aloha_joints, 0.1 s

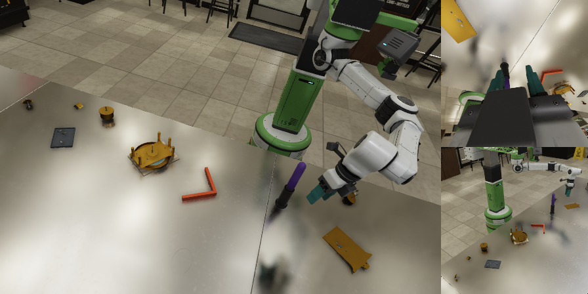R joints -40 89 84 60 -97 -93 -62, 930 28 233, -3 -19 -98, 66 -74 12, 48. Torso joints 378. Base. Camera 1514 -229 846, -73 -8 -68, -26 95 17
[-0.691, 1.556, 1.469, 1.050, -1.692, -1.618, -1.082, 0.51, 0.378, 0.000, 0.000, 0.000]

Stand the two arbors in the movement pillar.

[-0.816, 1.516, 1.487, 1.143, -1.700, -1.593, -1.155, 0.51, 0.379, 0.000, 0.000, 0.000]
